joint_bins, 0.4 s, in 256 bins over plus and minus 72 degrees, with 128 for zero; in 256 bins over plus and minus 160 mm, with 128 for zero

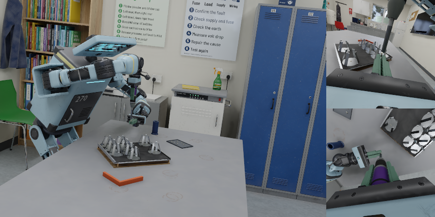R joints 136 -2 -84 93 -72 94 82, 379 96 279, 1 0 -100, 25 -97 0, 33. L joints 51 64 -60 124 -8 22 -124, 378 103 123, 24 -97 1, -97 -24 0, 3. Torso joints 383. Base. Camera 1483 -1687 649, -44 88 -20, 88 47 11

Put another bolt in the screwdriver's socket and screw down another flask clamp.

127 128 127 129 127 127 128 0 128 128 128 128 128 128 128 12 128 128 128 128
